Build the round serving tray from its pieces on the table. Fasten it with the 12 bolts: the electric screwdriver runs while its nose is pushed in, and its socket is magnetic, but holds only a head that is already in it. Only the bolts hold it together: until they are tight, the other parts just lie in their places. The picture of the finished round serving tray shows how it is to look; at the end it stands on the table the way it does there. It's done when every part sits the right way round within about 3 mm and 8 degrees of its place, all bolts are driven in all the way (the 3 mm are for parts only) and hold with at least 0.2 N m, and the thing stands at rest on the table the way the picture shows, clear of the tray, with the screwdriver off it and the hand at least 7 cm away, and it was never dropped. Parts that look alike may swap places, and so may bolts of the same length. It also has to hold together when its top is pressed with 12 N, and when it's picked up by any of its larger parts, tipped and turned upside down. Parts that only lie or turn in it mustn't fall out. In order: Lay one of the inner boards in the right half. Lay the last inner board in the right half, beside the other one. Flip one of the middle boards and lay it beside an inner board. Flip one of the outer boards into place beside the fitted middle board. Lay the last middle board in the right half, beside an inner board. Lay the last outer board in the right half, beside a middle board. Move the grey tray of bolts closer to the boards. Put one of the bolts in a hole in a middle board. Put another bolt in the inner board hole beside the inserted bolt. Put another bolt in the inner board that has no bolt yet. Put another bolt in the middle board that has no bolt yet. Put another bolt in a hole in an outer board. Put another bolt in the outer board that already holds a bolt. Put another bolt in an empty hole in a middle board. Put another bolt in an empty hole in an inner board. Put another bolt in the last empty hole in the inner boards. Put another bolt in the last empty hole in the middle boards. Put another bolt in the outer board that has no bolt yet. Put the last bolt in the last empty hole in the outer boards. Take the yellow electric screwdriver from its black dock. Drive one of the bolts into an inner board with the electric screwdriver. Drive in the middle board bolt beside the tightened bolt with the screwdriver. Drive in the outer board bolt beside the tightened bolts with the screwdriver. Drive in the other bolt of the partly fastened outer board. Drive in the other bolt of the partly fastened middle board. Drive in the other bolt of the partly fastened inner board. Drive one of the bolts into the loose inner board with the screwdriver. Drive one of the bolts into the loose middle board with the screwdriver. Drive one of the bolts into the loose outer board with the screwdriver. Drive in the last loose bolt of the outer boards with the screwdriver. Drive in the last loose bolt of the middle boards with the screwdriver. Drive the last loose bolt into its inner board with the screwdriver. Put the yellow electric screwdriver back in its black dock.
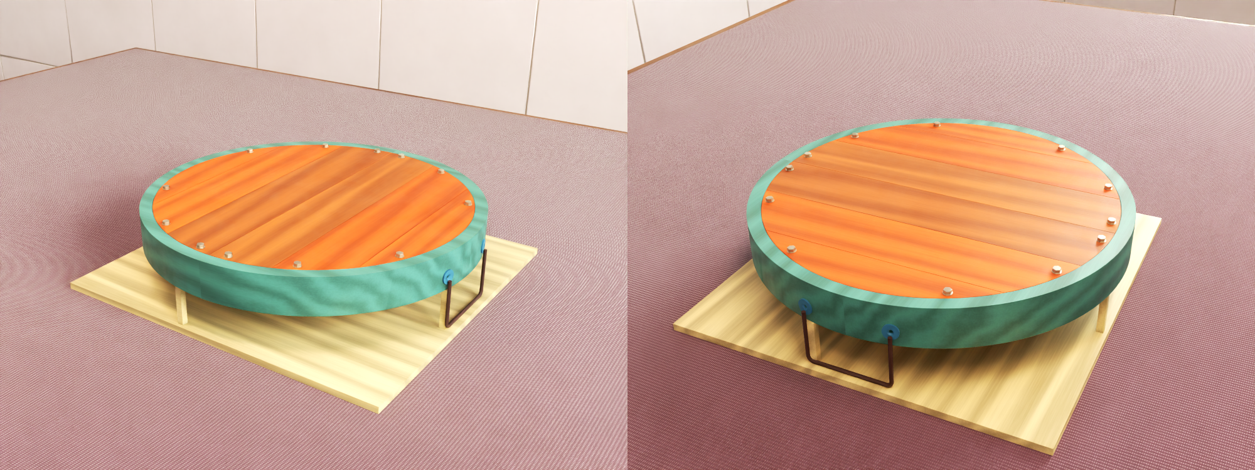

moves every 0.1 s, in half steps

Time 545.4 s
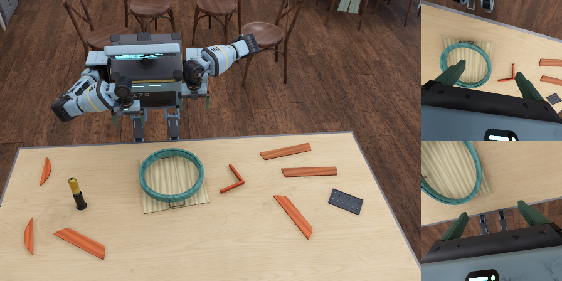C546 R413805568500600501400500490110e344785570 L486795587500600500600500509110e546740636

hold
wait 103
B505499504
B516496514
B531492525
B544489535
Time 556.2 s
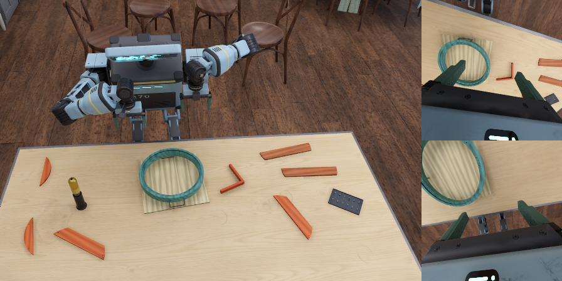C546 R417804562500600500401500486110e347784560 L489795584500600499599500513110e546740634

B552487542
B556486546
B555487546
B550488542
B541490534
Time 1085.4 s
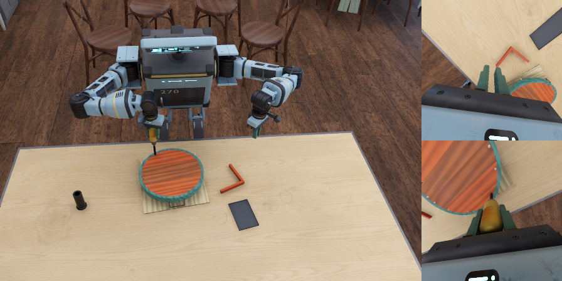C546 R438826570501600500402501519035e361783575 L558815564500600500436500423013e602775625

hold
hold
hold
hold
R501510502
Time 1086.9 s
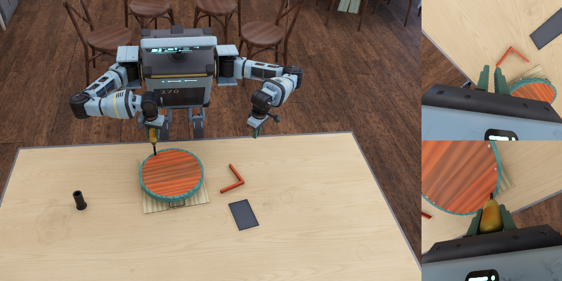C546 R438826570501600500402501519035e361783574 L558815564500600500436500423013e602775625

hold
hold
hold
R500510500
hold
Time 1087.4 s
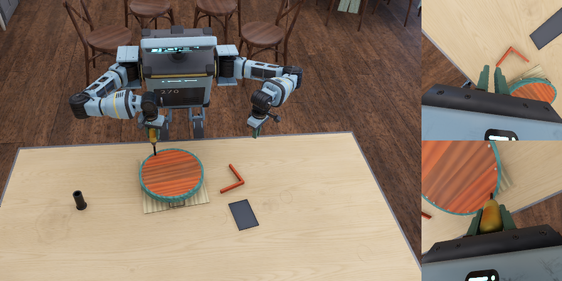C546 R438826570501600500402501519035e361783574 L558815564500600500436500423013e602775625

hold
hold
hold
R500510500
hold
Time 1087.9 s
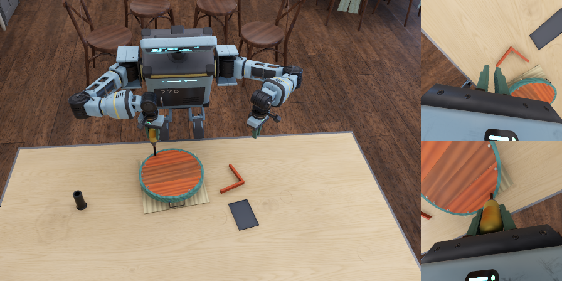C546 R438827570501600500402501519035e361783575 L558815564500600500436500423013e602775625

hold
hold
hold
hold
hold
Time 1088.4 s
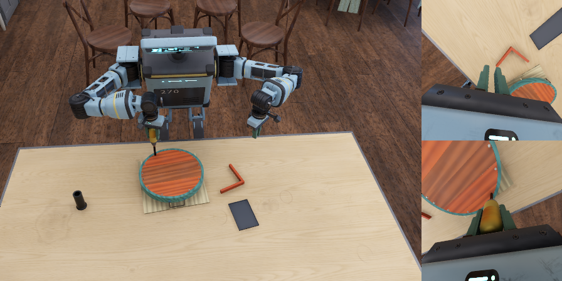C546 R438827570501600500402501519035e361783575 L558815564500600500436500423013e602775625

R500510500
hold
hold
hold
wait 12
R498496499
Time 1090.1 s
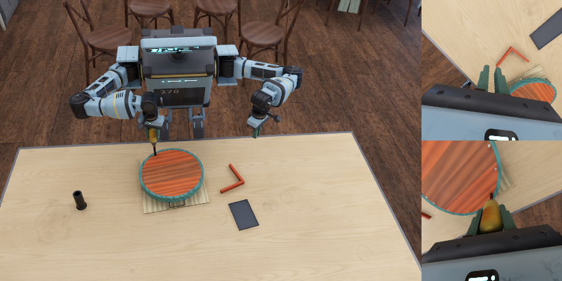C546 R438827570501600500402501519035e361783575 L558815564500600500436500423013e602775625

R497472497
R489462482
R474468460
R464482448
R464492446
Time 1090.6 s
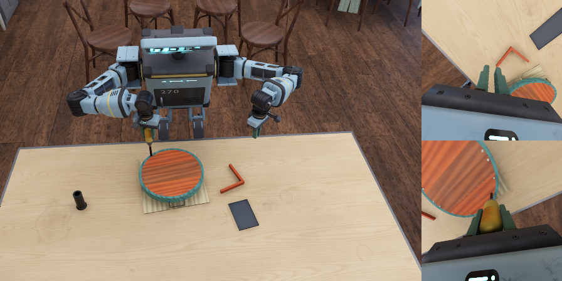C546 R433820562501600500402501519035e358781576 L558815563500600500436500423013e602775625

R470500452500498500500e486498508
R476504461
R484506473
R491508484
R496514495
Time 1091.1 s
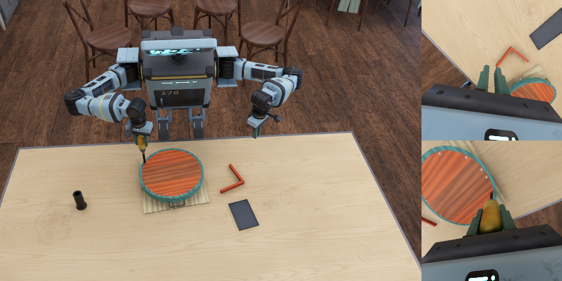C546 R427822553501600500402501518035e355782578 L558815563500600500436500423013e602776625

hold
hold
hold
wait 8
R500500500
R498502501
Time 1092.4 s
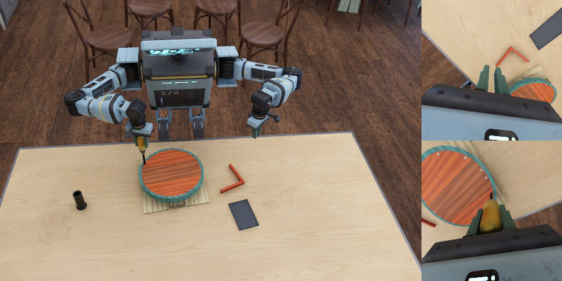C546 R427823553501600500402501518035e355782578 L558815563500600500436500423013e602776625

R498504501
R500504500
R500504500
R500504500
R500506500
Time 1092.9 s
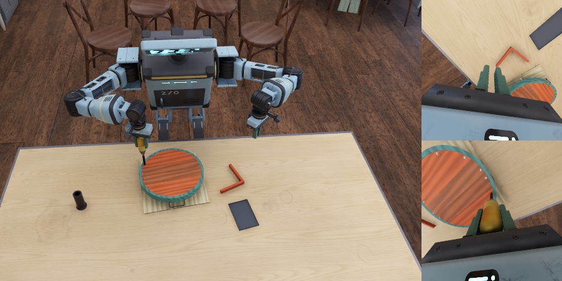C546 R427824553501600500402501518035e355783578 L558815563500600500436500423013e602776625

R500510500
R500512500
R500514500
R500512500
hold
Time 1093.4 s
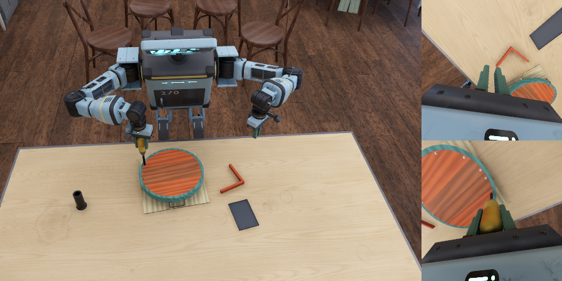C546 R427825553501600500402501518035e355784578 L558815564500600500436500423013e602776625

hold
R501510502
hold
R500510500
hold
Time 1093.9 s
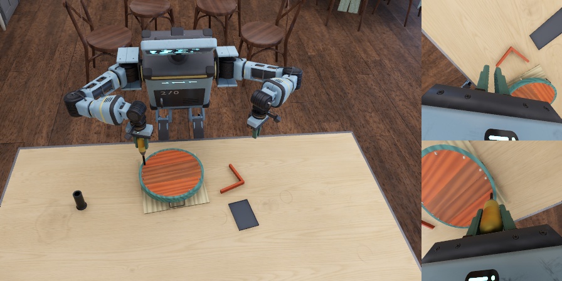C546 R427826553501600500402501518035e355784578 L558815564500600500436500423013e602776625

hold
hold
hold
R500510500
hold
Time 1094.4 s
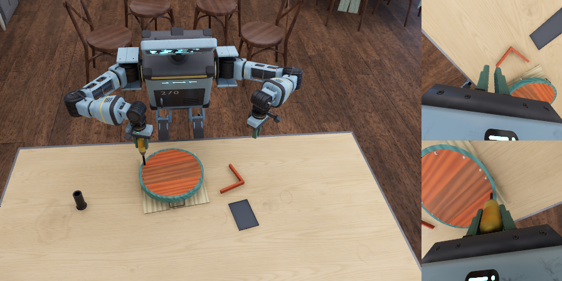C546 R427826553501600500402501518035e355784578 L558815564500600500436500423013e602776625

hold
hold
R500510500
hold
hold
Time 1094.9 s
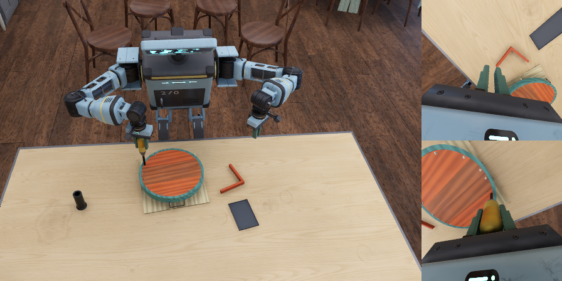C546 R427826553501600500402501518035e355784578 L558815564500600500436500423013e602776625

hold
R502510499
hold
R500510500
hold
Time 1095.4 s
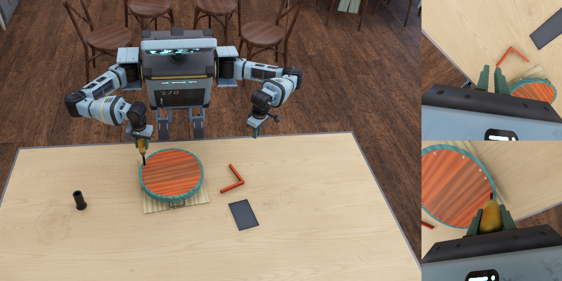C546 R427826553501600500402501518035e355784578 L558815564500600500436500423013e602776625

hold
R500510500
hold
hold
R501510502
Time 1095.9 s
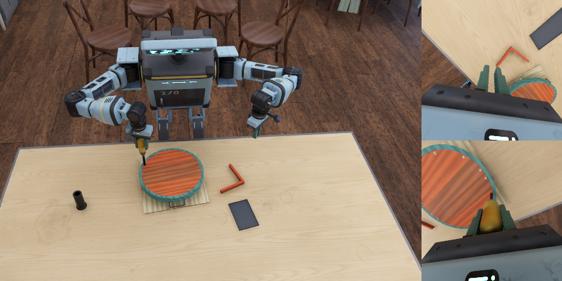C546 R427826553501600500402501518035e355784578 L558815564500600500436500423013e602776625

hold
hold
R500510500
hold
R500510500
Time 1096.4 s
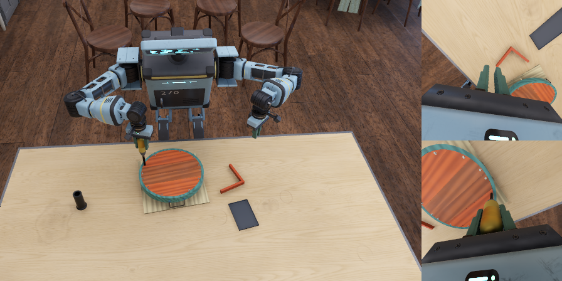C546 R427826553501600500402501518035e355784578 L558815564500600500436500423013e602776625

hold
hold
hold
hold
hold
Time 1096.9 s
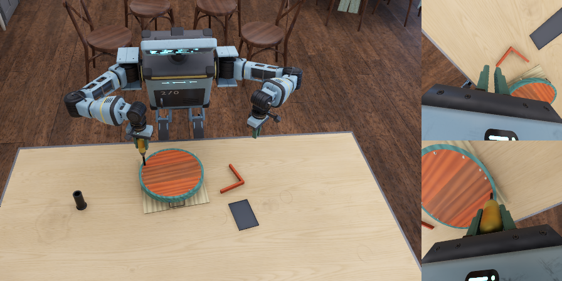C546 R427827553501600500402501518035e355784578 L558815564500600500436500423013e602776625

hold
hold
R500510500
hold
hold
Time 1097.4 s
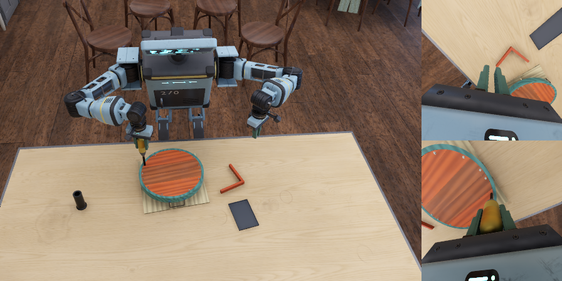C546 R427827553501600500402501518035e355784578 L558815564500600500436500423013e602776625

hold
hold
hold
R500510500
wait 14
R500506500
R500486500
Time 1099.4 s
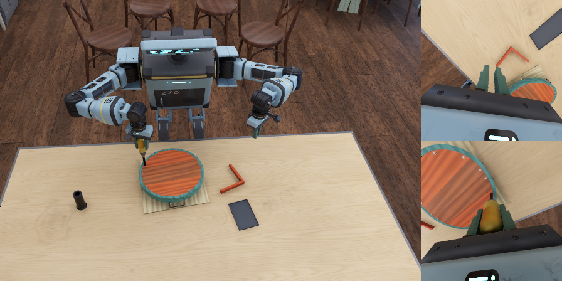C546 R427827553501600500402501518035e355784578 L558815564500600500436500423013e602776625

R501466496
R500464477
R497472459e514482492
R497486453 Le501496502
R498494457
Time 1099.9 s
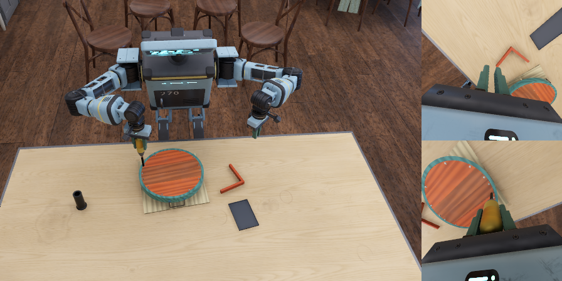C546 R427820546501600501402501518035e357781577 L558815563500600501436500423013e602776625

R498502463
R497510474
R498510484
R499512496
hold
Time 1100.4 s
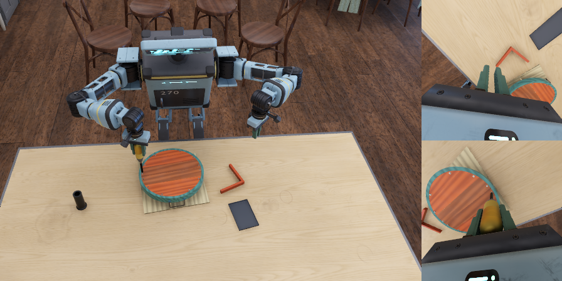C546 R426822539501600500402501518035e359782576 L558815563500600501436500423013e602776625

R500500500
hold
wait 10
R500500500
R500502500
R500504500
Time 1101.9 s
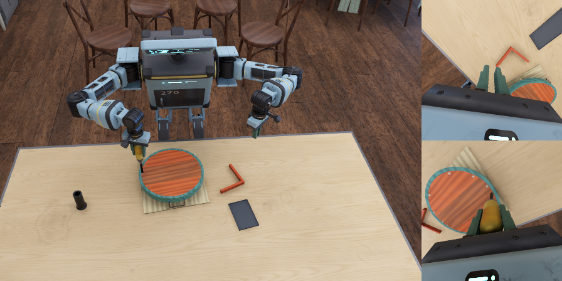C546 R426823539501600500402501518035e359782576 L558815563500600500436500423013e602776625

R500504500
R500504500
R500506500
R500510500
R500514500
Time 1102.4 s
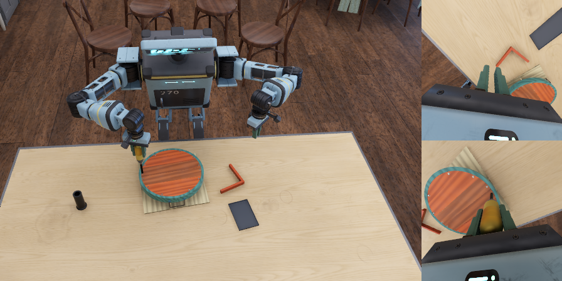C546 R426824539501600500402501518035e359783576 L558815564500600500436500423013e602776625

R500516500
R500516500
R500516500
hold
hold
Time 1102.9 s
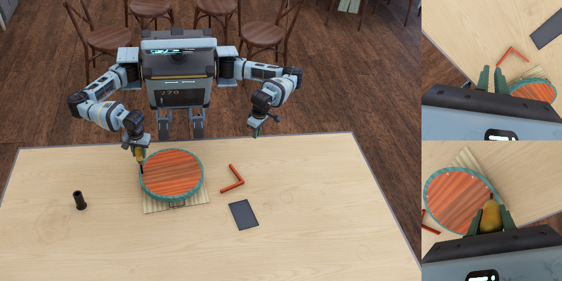C546 R426825539501600500402501518035e359783576 L558815564500600500436500423013e602776625

R500512500
hold
hold
hold
hold
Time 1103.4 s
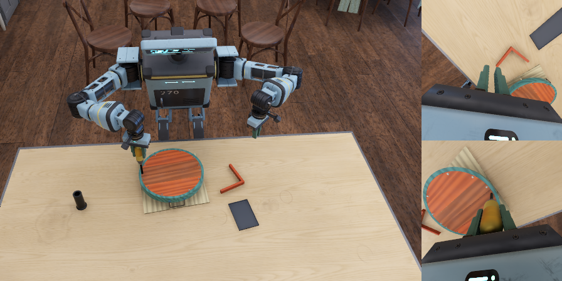C546 R426826539501600500402501518035e359783576 L558815564500600500436500423013e602776625

hold
hold
hold
hold
R500512500
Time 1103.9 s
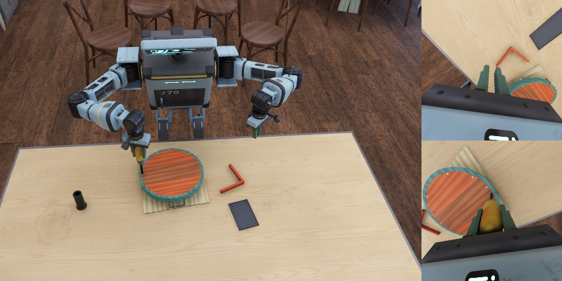C546 R426826539501600500402501518035e359783576 L558815564500600500436500423013e602776625

hold
hold
hold
hold
hold
